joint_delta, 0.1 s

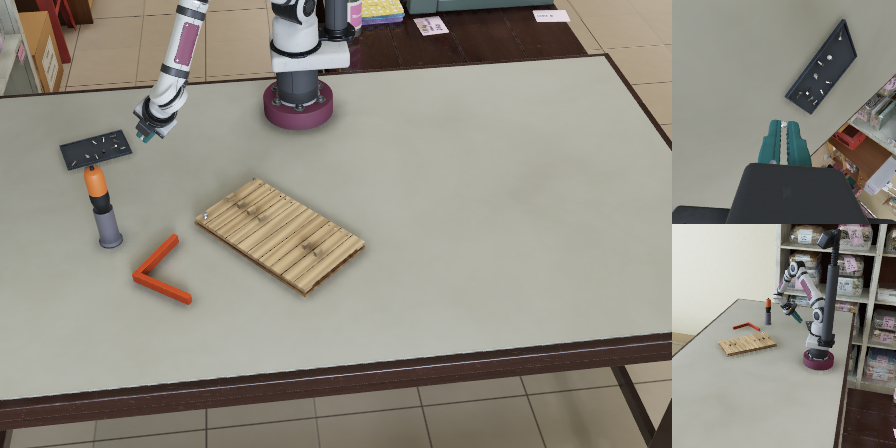R joints 41 44 102 -66 69 11, 179 -353 86, -55 -35 -76, -40 -69 61, 6. Camera 1654 -99 1130, -73 8 -67, 12 99 -1

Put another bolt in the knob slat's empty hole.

R432462555532484733494
